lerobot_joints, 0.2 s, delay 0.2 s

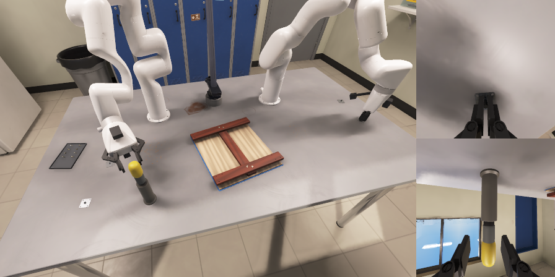R joints 24 -8 -54 157 118 51 21, 490 -414 150, 89 33 -32, -35 94 -2, 50. L joints -23 26 -30 124 23 36 147, 352 718 28, 0 0 -100, -59 80 0, 6. Camera 940 -231 658, -69 14 -71, 22 98 -2
{"right_j1.pos": 24.4, "right_j2.pos": -7.6, "right_j3.pos": -54.2, "right_j4.pos": 157.1, "right_j5.pos": 117.9, "right_j6.pos": 50.9, "right_j7.pos": 20.8, "right_grip.pos": 56, "left_j1.pos": -22.6, "left_j2.pos": 25.7, "left_j3.pos": -30.4, "left_j4.pos": 123.9, "left_j5.pos": 22.8, "left_j6.pos": 35.9, "left_j7.pos": 147.5, "left_grip.pos": 6}

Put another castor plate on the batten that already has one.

{"right_j1.pos": 20.3, "right_j2.pos": -11.6, "right_j3.pos": -52.4, "right_j4.pos": 153.1, "right_j5.pos": 85.8, "right_j6.pos": 28.4, "right_j7.pos": 43.1, "right_grip.pos": 20, "left_j1.pos": -22.5, "left_j2.pos": 25.7, "left_j3.pos": -30.4, "left_j4.pos": 124.0, "left_j5.pos": 22.7, "left_j6.pos": 35.8, "left_j7.pos": 147.6, "left_grip.pos": 1}
